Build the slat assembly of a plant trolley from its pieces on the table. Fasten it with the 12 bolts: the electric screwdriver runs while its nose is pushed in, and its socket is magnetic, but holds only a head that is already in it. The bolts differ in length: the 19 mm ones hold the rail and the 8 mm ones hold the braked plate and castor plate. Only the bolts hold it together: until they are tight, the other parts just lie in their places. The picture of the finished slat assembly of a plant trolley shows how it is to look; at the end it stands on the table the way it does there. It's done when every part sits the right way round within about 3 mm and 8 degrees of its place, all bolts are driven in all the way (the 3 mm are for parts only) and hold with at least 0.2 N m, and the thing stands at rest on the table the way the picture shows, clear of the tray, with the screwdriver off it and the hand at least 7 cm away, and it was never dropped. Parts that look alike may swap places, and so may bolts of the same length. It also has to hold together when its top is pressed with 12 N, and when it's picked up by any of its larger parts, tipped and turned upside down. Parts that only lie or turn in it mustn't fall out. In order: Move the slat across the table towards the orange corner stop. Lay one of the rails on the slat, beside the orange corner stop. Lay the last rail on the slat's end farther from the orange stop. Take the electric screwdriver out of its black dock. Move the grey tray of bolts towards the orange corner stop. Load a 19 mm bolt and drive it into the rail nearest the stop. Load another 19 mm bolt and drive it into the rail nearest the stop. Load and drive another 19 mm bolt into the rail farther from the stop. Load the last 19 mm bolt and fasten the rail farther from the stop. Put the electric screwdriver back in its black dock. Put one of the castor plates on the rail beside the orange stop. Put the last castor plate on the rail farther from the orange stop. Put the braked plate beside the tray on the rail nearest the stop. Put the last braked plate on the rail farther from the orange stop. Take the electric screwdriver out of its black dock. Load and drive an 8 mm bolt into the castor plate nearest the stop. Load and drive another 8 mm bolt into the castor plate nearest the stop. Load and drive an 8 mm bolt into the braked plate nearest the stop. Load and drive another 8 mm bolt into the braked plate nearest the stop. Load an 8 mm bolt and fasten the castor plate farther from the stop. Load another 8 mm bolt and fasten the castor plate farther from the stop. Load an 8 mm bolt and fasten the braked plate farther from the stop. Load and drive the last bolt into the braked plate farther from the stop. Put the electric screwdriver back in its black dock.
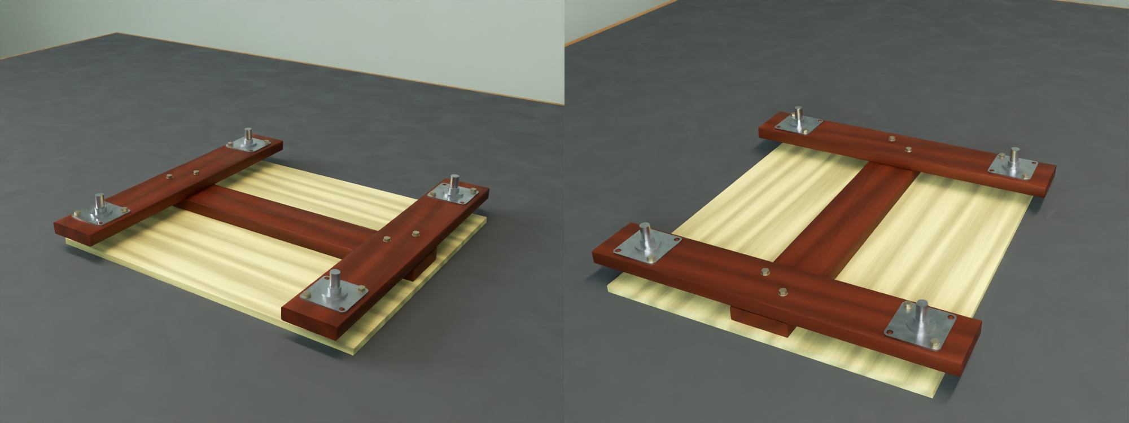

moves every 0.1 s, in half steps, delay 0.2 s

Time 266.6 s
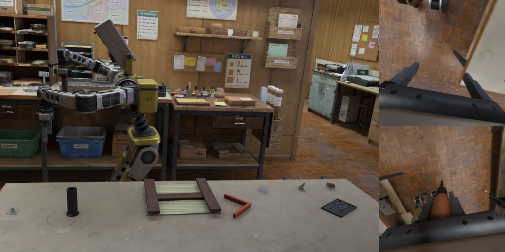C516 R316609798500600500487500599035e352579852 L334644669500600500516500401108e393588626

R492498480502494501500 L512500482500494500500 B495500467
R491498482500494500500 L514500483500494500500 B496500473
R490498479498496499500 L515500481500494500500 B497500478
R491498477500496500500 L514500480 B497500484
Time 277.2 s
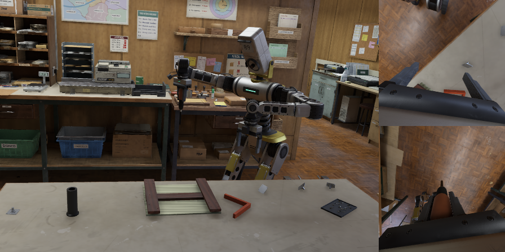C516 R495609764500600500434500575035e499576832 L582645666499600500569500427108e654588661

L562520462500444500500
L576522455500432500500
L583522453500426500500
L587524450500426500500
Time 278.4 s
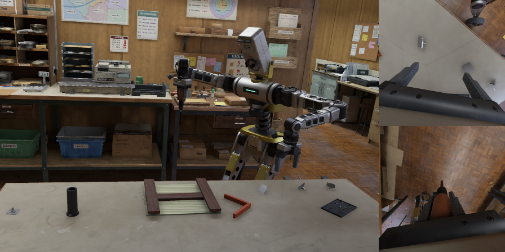C516 R495609764500600500434500575035e499576832 L626658639499600500582501557108e688589674

L580530450501424498500
L583528450498424499500
L582526452498426499500
L580526450498426499500
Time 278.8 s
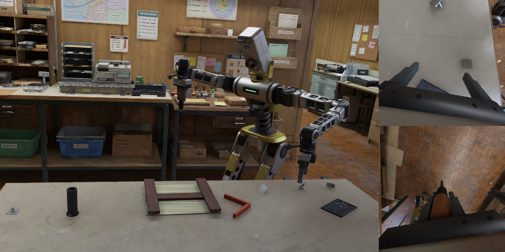C516 R495609764500600500434500575035e499576832 L643664628500600501539500592109e692588678

L580526450500426500500
L582526452500426500500
L579524455498430499500
L570522461498438499500
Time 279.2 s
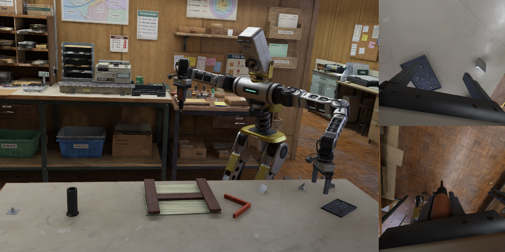C516 R495609764500600500434500575035e499576832 L661670618500600500484500599108e692589678

L553516468498452499500
L536512479500468500500
L520508489500482500500
L508504496
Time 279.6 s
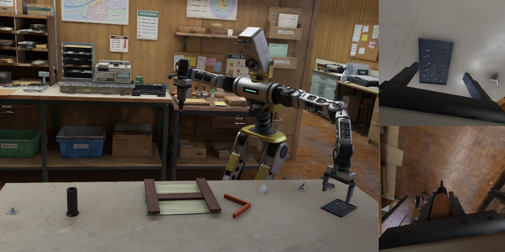C516 R495609764500600500434500575035e499576832 L676674609500600500442500581108e688591675

hold
L500500500
hold
hold
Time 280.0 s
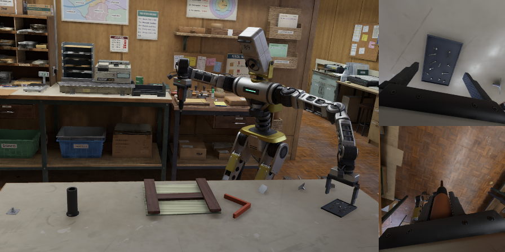C516 R495609764500600500434500575035e499576832 L678675608500600500435500576108e687592674

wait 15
L501504498
L504510498
L504520498
L506528499
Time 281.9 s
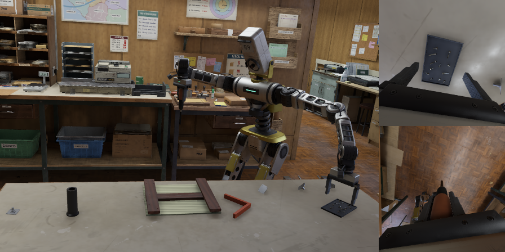C516 R495609764500600500434500575035e499576832 L678676608500600500435500576108e687592674

L504534498
L502536497
L499530497
L499524497
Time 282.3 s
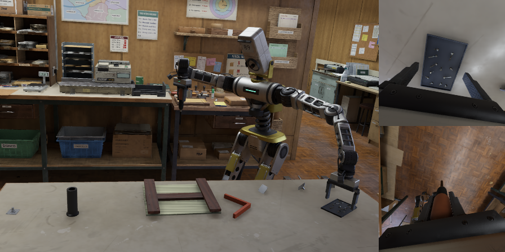C516 R495609764500600500434500575035e499576832 L679682607500600500435500576108e684595672

L498516499
L500508500
hold
hold
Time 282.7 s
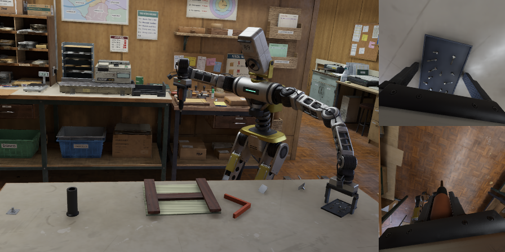C516 R495609764500600500434500575035e499576832 L679687607500600500435500576108e681598671

L500500500498500499465
hold
L500500500
L500500500500500500500
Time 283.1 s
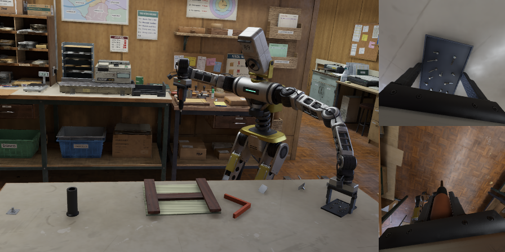C516 R495609764500600501434500575035e499576832 L679687607500600500435501576095e681598671

L500500500500500500490
L500500500500500500490
L500500500500500500490
hold
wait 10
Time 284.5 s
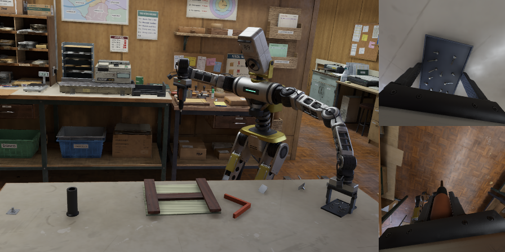C516 R495609764500600500434500575035e499576832 L679687607500600500436500576096e681598671

hold
hold
hold
hold
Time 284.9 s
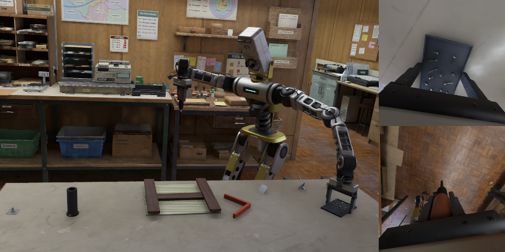C516 R495609764500600500434500575035e499576832 L679687607500600500436500576096e681598671

hold
hold
hold
hold
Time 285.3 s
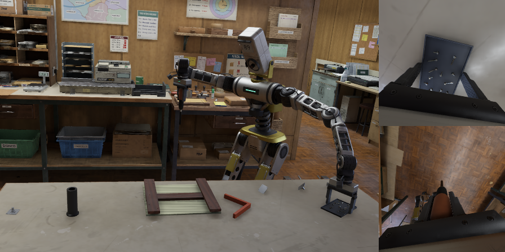C516 R495609764500600500434500575035e499576832 L679687607500600500436500576096e681598671

hold
hold
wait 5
L502490501
L502478501
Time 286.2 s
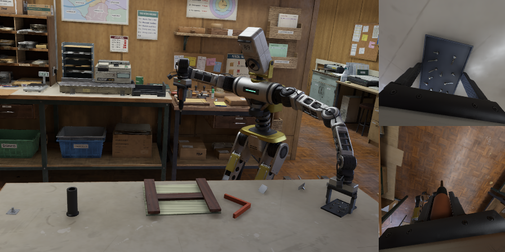C516 R495609764500600500434500575035e499576832 L679687607500600500436500576096e681598671

L498458503
L491436506
L474434514
L457444521
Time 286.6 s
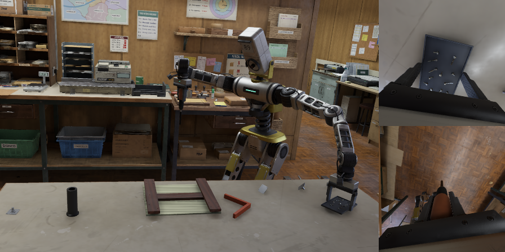C516 R496609764500600501434500575035e499576832 L679682607500600500435500576096e683596672

L435456535
L422460546
L415464553
L412464554
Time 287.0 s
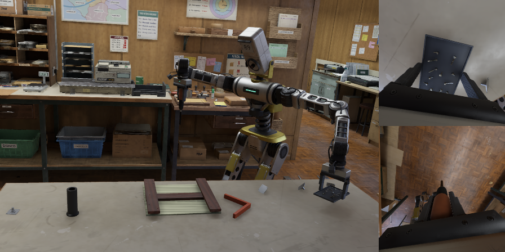C516 R495609764500600501434500575035e499576832 L668672613501600500435501576096e690590676

L413468557
L415470558
L413472557
L411472553
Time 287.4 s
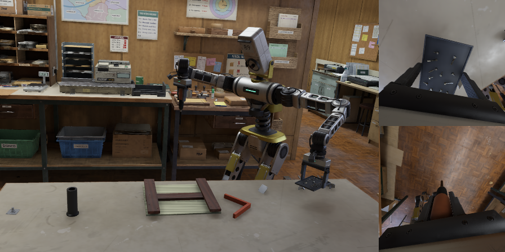C516 R495609764500600501434500575035e499576832 L650666625501600500435501576096e693588678

L412472551
L413470552
L414468555
L413468557
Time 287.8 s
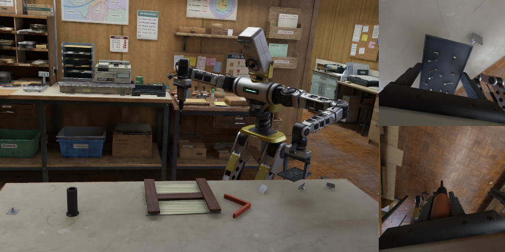C516 R495609764500600501434500575035e499576832 L631661636500600500435501576096e690589676

L414468555e456506472
L417470550
L418470548
L418470548e440504471
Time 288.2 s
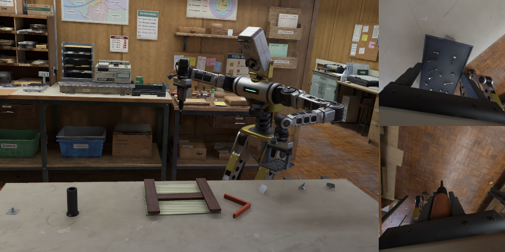C516 R495608764500600501434500575035e499576833 L613655648500600500435500576096e682591671

L417466550
L419466551
L424470547
L434474540
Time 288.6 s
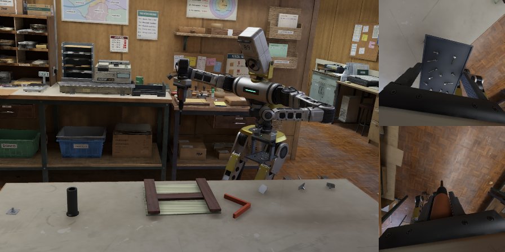C516 R495609764500600501434500575035e499576832 L595649659500600500435500576096e669592665

L452480528
L469486520
L486492510
hold
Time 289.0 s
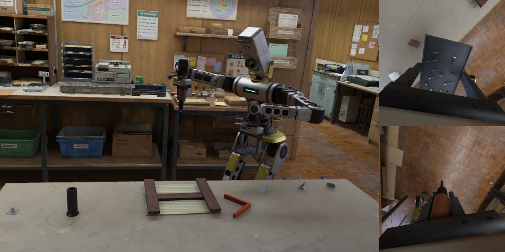C516 R495609764500600501434500575035e499576832 L583646666500600500435500576096e655593661

hold
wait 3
R501498503 L499494502 B503500496
R499498512500502500500 L491494503500502500500 B515500485
R495498528500506500500 L473494508500508500500 B531499469
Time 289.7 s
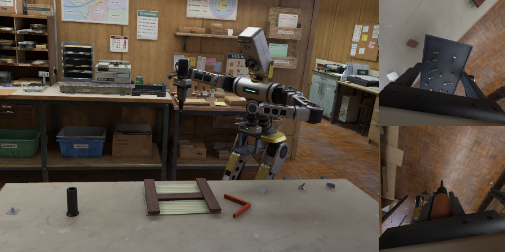C516 R495609764500600501434500575035e499576832 L582645667500600500435500576096e654593661

R491500542500510500500 L452496513500512500500 B545498454
R492502548501512498500 L447494517500512500500 B552498446
R499500540498510499500 L463492516500510500500 B551498447
B544498455
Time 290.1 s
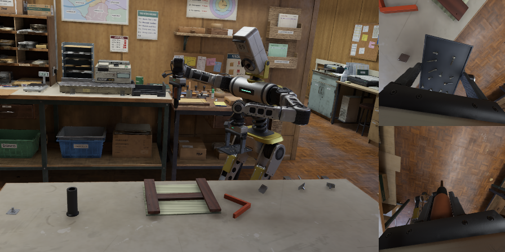C516 R485608772500600501444499583035e496577840 L558646665500600500446500584096e629594652

R502496494500498500500 L511494498499498502500 B531499468
R499494470502492501500 L531492487499490502500e532490493 B514499485
R500494454502488501500e479490459 L546492478500488500500 B507500497
R503494456499488502500 L547490477500488500500 B513500502
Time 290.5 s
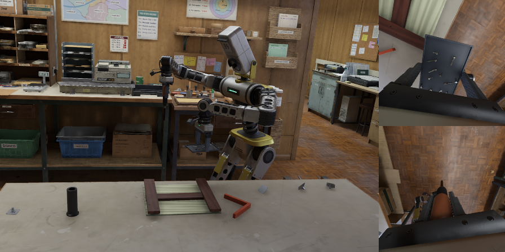C516 R469609783501600500459500591035e491578848 L523646665500600500461500592096e592594640

R498498467500492500500 L530494481500492500500 B527500501
R492504483 L510500490 B541500500
B551500499
B558500499
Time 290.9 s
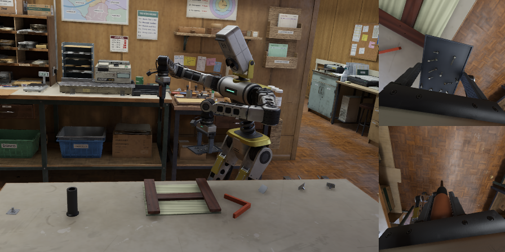C516 R464608772500600500453500588035e482576838 L526645658499600500454500589096e594592636

B563500499
B566500500
R499500497 L500496500 B566500500
R501498498 B563500500
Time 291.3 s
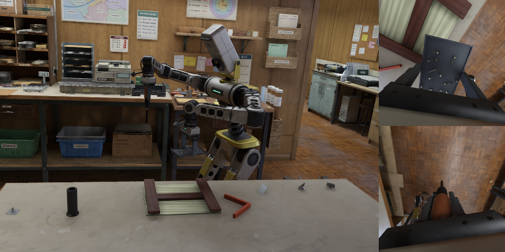C516 R442608760500600501453499588035e461576826 L505645646500600500455500589096e573592624

R503498502 B557500499
R502496504 B550500499
R502496504 B541500500
R502496501 L503492502 B530500500
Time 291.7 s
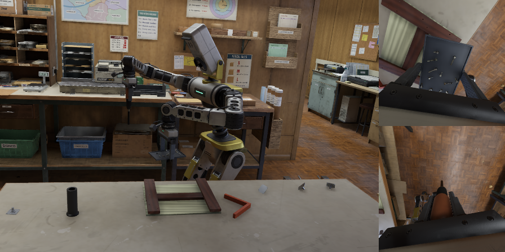C516 R418609747501600501453499588035e437576813 L480646633500600500455500589096e549592611

B517500500
R505496503499500502500
R504496501 L507492500500498500500 B500500505
R501496491499498502500 L512492496500496500500 B500500513
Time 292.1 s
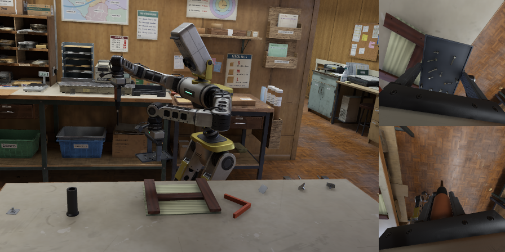C516 R406609740501600501453499588035e425576806 L468646626500600500455500589096e537592605

R500498476500494500500 L520494489500494500500 B501500522
R500498468501492498500 L525496485500494500500 B501500531
R504498469500492500500 L531494487500494500500 B501500538
R505498472499492502500 L530494489500494500500 B501500545
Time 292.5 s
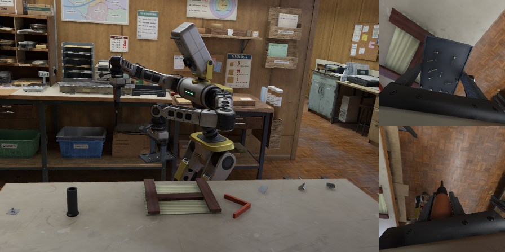C516 R406609734500600500448500586035e422576801 L474645623500600500449500586096e544592605

R502498472499494502500 L528494490500492500500 B502500552
R505498472500494500500 L527494492500492500500 B502500559
R506498473500494500500 L526494494500494500500 B502500565
R509496477500494500500 L525494495500494500500 B501500570
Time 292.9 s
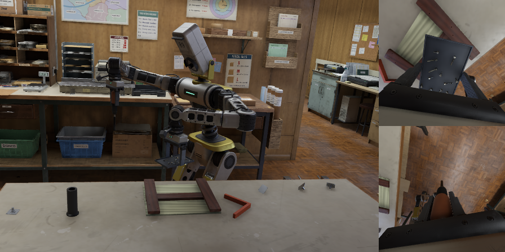C516 R408609711500600500433500574035e413575780 L495645615500600500435500576096e567591609

R509496480500494500500 L524494497 B501500574
R508498484 L520494499500496500500 B502500577
R507498486499496502500 L516494501500496500500 B502500580
R505498489 L513494502500496500500 B502500583
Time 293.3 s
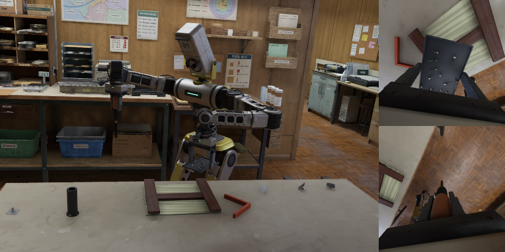C516 R417609681500600501417500555035e406575749 L525645609500600500418500557096e597591621

R507496493500496500500 L512494503 B502500584
R505496496 L508494503 B502500584
R503498499 B502500583
R501498503 B502500581
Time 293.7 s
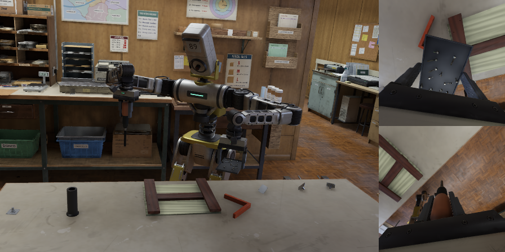C516 R434609652500600501405499531035e406575715 L558645612500600500406500533096e624591642

R498498503498502499500 L497492501 B501500579
R494498505 L494492498 B501501576
R492498509 L491492496500502500500 B502501572
R489496509500502500500 L488494492500504500500 B502500567
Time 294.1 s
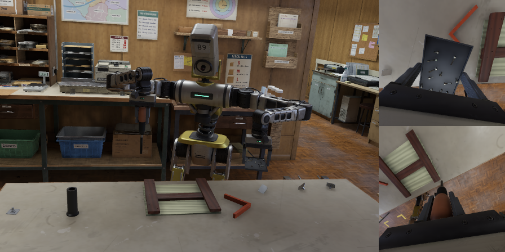C516 R456609630500600501400500507035e414575685 L586646622500600500400500509096e643591667

R484498509500504500500 L484494492500504500500 B501500562
R480498511500506500500 L482494490498504499500 B501500556
R478496511500506500500 L482494488498504499500 B501500549
R476498510500506500500e482496516 L480494484500506500500 B501500542
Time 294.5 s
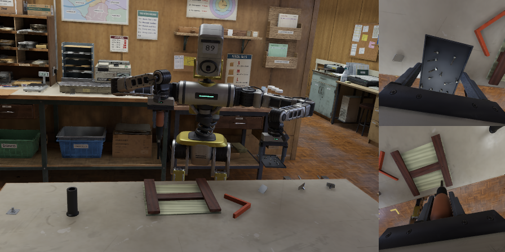C516 R476609618500600501401500488035e424575664 L605645634500600500400500491096e652591689

R473498511500506500500 L478494483500506500500 B501500534
R472498512500506500500 L478492483500508500500 B501500526
R470498511500508500500 L476494481500508500500 B500500518
R468498512500508500500 L476492479500506500500 B500500510
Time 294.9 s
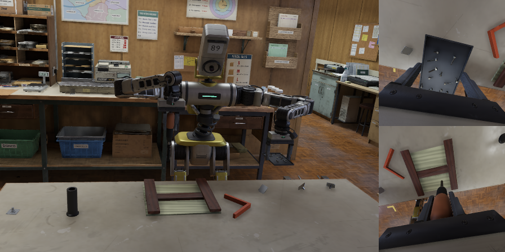C516 R486609614500600500402500480035e430575653 L613645641500600500402500482096e655591700

R469498513500506500500 L476494479500506500500
R472498512500506500500 L477494480500506500500
R480498508 L485494487500506500500
R489496505500502500500 L492492494
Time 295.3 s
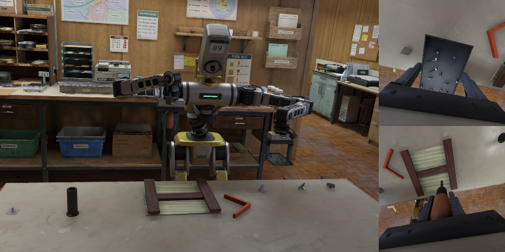C516 R484609615500600500402500482035e427576653 L612645639500600500401500483096e654592698

R496496502500502500500
R499498502
hold
hold
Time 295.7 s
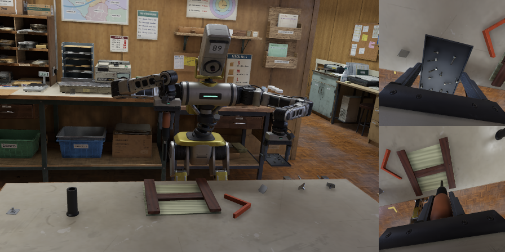C516 R481609616499600501401500484035e425576655 L609645637500600500401500486096e652592695

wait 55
L499502494500506500500
L497512486500516500500
L495526475500530500500
L496538463500542500500
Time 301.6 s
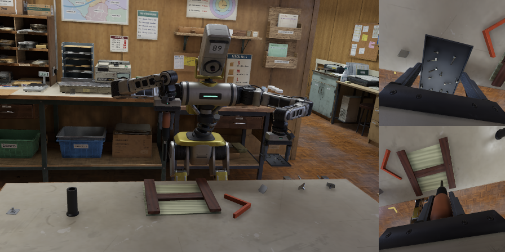C516 R481609616500600501401500484035e425576655 L609646636500600500401500488096e652592695

L492552451500554500500
L488560443500560500500
L486564442500564500500
L488564443497564501500
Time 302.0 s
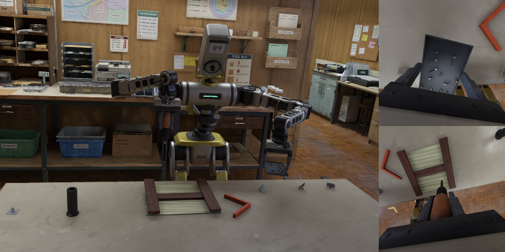C516 R481609616499600501401500484035e425576655 L608655629500600500402500518096e649596688

L491562446497560501500
L493562449498552499500
L497556459498540499500
L501552474500528500500
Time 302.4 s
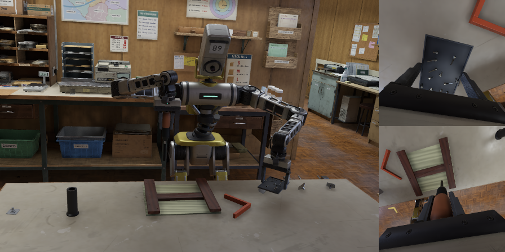C516 R481609616499600501401500484035e425576655 L606671617500600500420500560096e640603679

L505540486500514500500
L502530494
L499520497
L498512499
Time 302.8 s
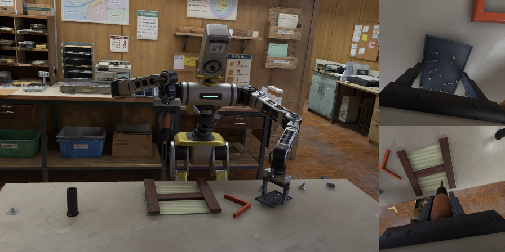C516 R481609616499600501401500484035e425576655 L606683610500600500435500576096e633608674

L497504501
L499502502
hold
hold
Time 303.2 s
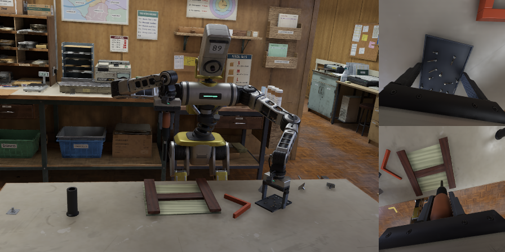C516 R481609616500600501401500484035e425576655 L606687610500600500435500576096e632610673

hold
hold
hold
hold
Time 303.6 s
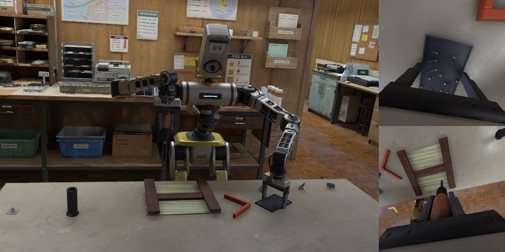C516 R481609616500600501401500484035e425576655 L606687610500600500435500576096e632610673

hold
hold
hold
hold
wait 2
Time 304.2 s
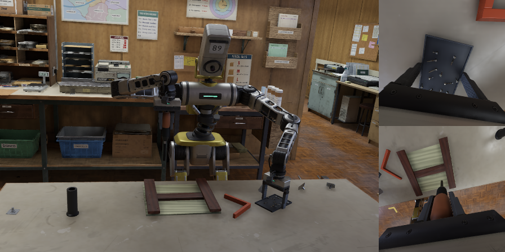C516 R481609616500600501401500484035e425576655 L606687610500600500435500576096e632610673

hold
hold
hold
hold
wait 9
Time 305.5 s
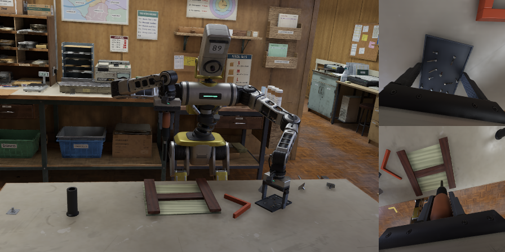C516 R481609616500600501401500484035e425576655 L606687610500600500435500576096e632610673

hold
hold
hold
hold
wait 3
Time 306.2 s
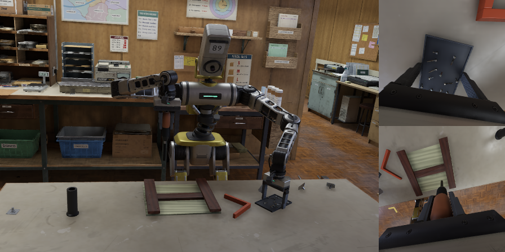C516 R481609616500600501401500484035e425576655 L606687610500600500435500576096e632610673

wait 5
L499506502500500500514
hold
hold
hold
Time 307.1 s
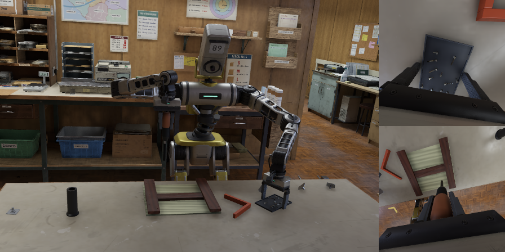C516 R481609616500600501401500484035e425576655 L606687610500600499436501576109e632610674

hold
R508498503 L499500502
R520500506e508492496 L499492502
R543500515 L500476500500504500500e507484500
R567498522 L502458497500508500488
